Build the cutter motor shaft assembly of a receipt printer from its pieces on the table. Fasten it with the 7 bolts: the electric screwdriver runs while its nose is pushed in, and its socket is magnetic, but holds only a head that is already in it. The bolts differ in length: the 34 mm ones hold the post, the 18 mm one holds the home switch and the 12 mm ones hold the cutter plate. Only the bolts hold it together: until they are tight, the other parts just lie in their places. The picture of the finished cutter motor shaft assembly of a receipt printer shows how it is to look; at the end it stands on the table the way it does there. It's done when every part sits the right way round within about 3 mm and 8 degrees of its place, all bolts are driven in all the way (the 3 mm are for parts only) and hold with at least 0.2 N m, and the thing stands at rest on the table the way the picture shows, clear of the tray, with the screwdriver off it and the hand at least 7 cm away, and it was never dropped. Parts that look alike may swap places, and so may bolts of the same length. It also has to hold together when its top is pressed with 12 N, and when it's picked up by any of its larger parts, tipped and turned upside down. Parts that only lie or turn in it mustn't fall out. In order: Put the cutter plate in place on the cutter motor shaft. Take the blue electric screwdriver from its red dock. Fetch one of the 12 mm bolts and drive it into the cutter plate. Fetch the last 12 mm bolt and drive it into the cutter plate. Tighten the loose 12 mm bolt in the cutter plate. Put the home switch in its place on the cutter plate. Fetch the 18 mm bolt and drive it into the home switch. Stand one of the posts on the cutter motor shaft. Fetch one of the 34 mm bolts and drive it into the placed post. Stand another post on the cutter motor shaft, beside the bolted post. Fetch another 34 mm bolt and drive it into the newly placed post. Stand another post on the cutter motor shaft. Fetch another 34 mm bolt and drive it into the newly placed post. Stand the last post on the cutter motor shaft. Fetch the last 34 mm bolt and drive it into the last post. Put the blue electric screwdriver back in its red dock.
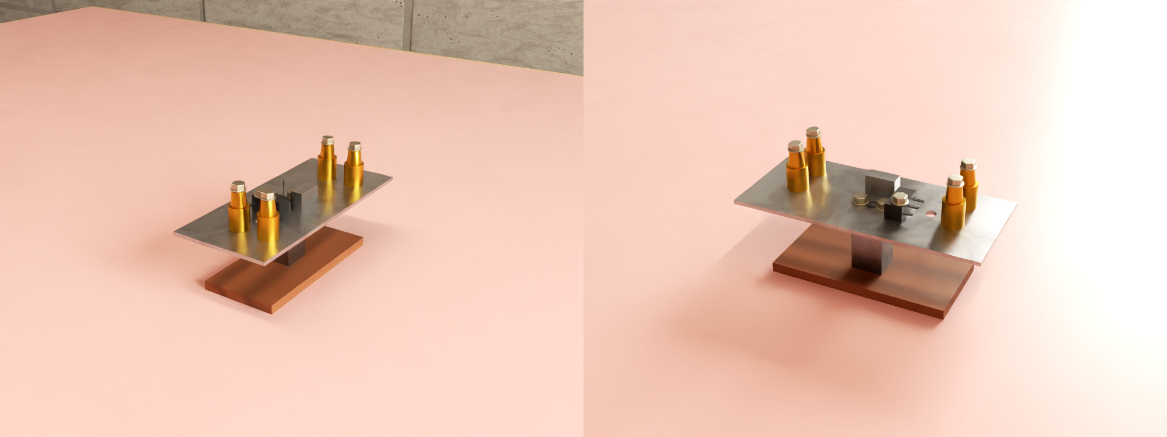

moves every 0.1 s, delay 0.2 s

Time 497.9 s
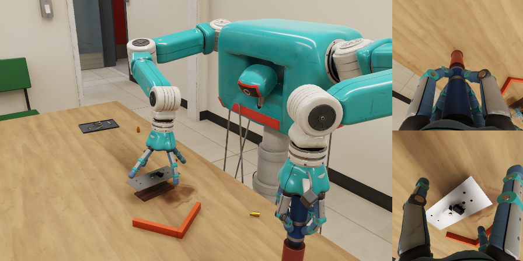C522 R471624474490599491571501429126t500428624i596500608m500572623r404500609e453554546 L542598382500600500416500446024t500518623i519500623m500480623r482500623e612529393

Rt500501500 Lt500470478
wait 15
Lm500540464
hold
hold
hold
hold
hold
hold
R500495501 L501495501r540501465
R500487502 L501487501
R496481508500498500500t500507500m500494500 L501474500
R487482522501494500500t500513500m500489500e487485521 L502460500
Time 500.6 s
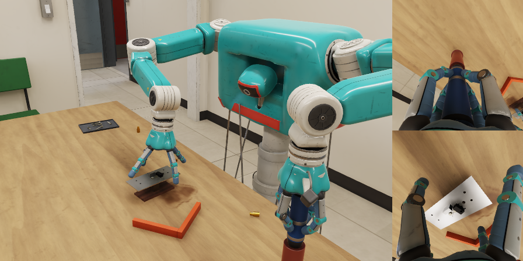C522 R471623474490599491571501429126t500428623i596500608m500572623r404500609e453554547 L542597382500600500416500446024t500518623i519500623m500480623r482500623e612529393

R477488534502491500500m500489500 L502451500
R471495540502489500500t500509500m500490499 L501447501
R469499542502488500500t500506500m500490499 L497448505
R469500543503488500500t500505500m500489500 L491455513502500499500i460501465
R469501543503488500500t500505500m500488500 L483466522503500499500i460501465e481491498
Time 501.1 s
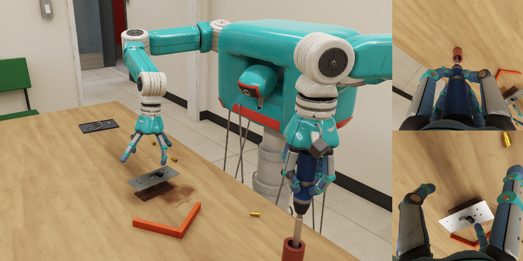C522 R460617489491599492580502440104t500442623i596500608m500559623r404500609e447548560 L542575382500600500416500446024t500518623i519500623m500480623r482500623e614524395

R469502542502488500500t500506500m500488499 L474479530505500500500i460501465
R469502542502488500500t500507500m500488496 L468490535506500500500i460501465r540501465
R469502543502488499500t500508500m500488492 L467496537506500500500t500470479i460501465r540501465
R469501543502488499500t500508500m500486489 L467497538506500500500i460501465r540501465
R470500543502488500500t500507498m500488492e503491535 L467497539506500500500i460501465r540501465
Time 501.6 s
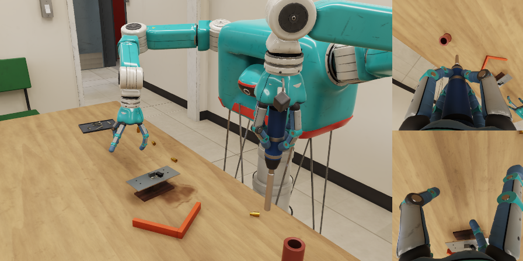C522 R443619512493600494592504460077t500451623i596500608m500541621r404500609e442545584 L529563397501600508416505446024t500518623i519500623m500481623r482500623e603521394

R470500542502488500500t500508495m500489495 L467497539506500500500i460501465r540501465e464499503
R469500542502488500500t500510492m500490498 L467497540506500500500i460501465r540501465
R468501543502488500500t500512490m500488499 L467496540506500500500i460501465r540501465
R469501543502488499500t500511492m500487499 L468496540506500500500i460501465r540501465
R469501542502488499500t500509496m500488500 L468496540506500501500i460501465r540501465
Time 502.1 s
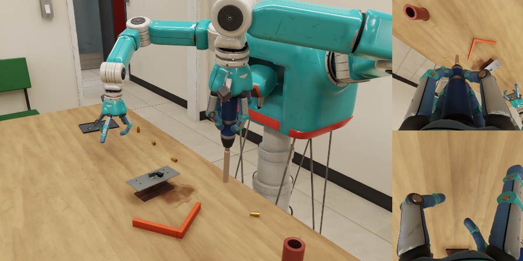C522 R426620536495600496598504482047t500464617i596500608m500524611r404500609e444542603 L511563418502598520416512447024t500518623i519500623m500481623r482500623e583521395

R469501543502488500500t500506499m500495500 L467496539506500501500i460501465r540501465
R470500544501487500500t500505500m500495500 L467496538506500500500i460501465r540501465
R470499544501487499500t500505500e506497514 L467496539506500500500i460501465r540501465
R469499543502488499500t500510500 L467496539506500500500i460501465r540501465
R470500541502488500500t500505499m500497499 L467496537506500500500i460501465r540501465
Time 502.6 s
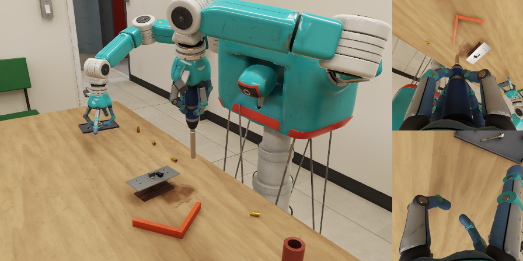C522 R409622559498600498600503506023t500476612i596500608m500512611r404500609e448541615 L493562440502595531416518449024t500518623i519500623m500481622r482500623e562523401

R473502539501489499500t500508495i498500501m500489492r503500502 L467498536506500500500i460501465r540501465
R476503535501490499500t500512490i496500504m500481483r505500504 L467497538506500501500i460501465r540501465
R482505526501492500500t500514489i495500504m500480481r505500504 L468497539506500501500i460501465r540501465
R491508515t500509494i495500504m500489490r505500504 L468497539506500500500i460501465r540501465
R496507507500498500500t500505499i495500504m500494497r505500504 L469497536506500500500i460501464r540501465
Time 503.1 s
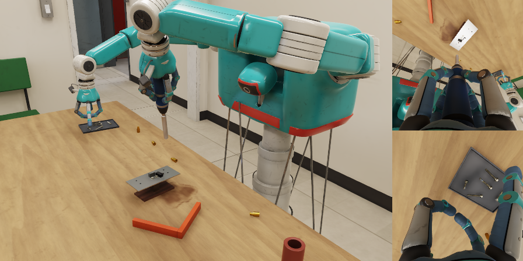C522 R394623580500600500597500525000t500489606i594500610m500500603r407500611e450543619 L474561461502591541416524451024t500518623i519500623m500481622r482500623e543524414

R499504503t500503500i495500504m500496499r505500504 L474498530505500501500i460501464r540501465
Rt500499505i506500495m500511507r493500495 L481498522504500501500i460501465r540501465
L488496515i460501465r540501465
L493496510501499500500i460501465r540501465
Rm500505503 Li460501465r540501465
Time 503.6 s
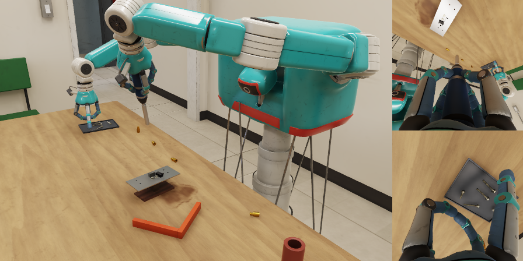C522 R392626583500600500596500528000t500490609i591500613m500503607r409500613e449546618 L460561477503587550416529454024t500518623i519500622m500481622r482500623e529526432

Li460501465r540501465
L501498499500500501500i460501465r540501465
Rr498500498 L501498500i460501465r540501465
Li460501464r540501465
Li460501464r540501465
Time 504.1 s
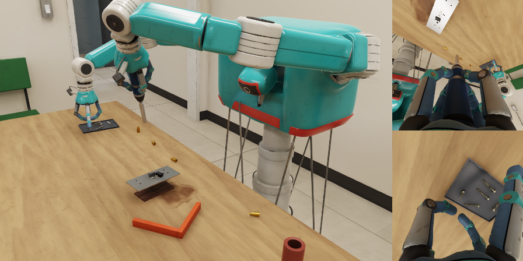C522 R392626583500600500596500528008t500489611i596500609m500510611r405500610e449546618 L458561479502586550416529454024t500518623i519500622m500481622r482500623e527526435

Li460501464r540501465
Li460501464m500540464r540501465
Li460501464r540501465
Li460501464r540501465
Li460501464r540501465
Li460501464r540501465
Li460501464r540501465
Li460501464r540501465
Li460501464r540501465
Li460501464r540501465
Li460501464r540501465
Li460501464r540501465
Li460501464r540501465
Li460501464r540501465
Li460501464r540501465
Li460501464r540502465
Li460501464r540502465
Li460501464r540502465
Li460502464r540502465
Li460502464r540502465
Li460502464r540502465
Li460502464r540502465
Li460502464r540502465
Li460502464r540502465
Li460502464r540502465
Li460502464r540502465
Li460502464r540502465
Li460502464r540502465
Li460502464m500540463r540502465
Li460502464r540502465
R501499501t500499500m500501500 Li460502464r540502465
R499505504 Li460502464r540502465
R498513507500499501500 Li460502464r540502465
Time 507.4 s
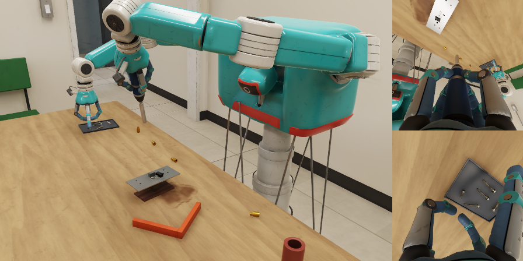C522 R392626583500600500596500528008t500489611i596500608m500510611r406500610e449546618 L458561479502586550416529454024t500518623i519500622m500481622r482500623e527526435

R498519507500498501500m500501500 Li460502464r540502465
R498521507 Li460502464r540502465
R499517504500499500500 Li460502464r540502465
R500510502 Li460502464r540502465
R501504500 Li460502464r540502465
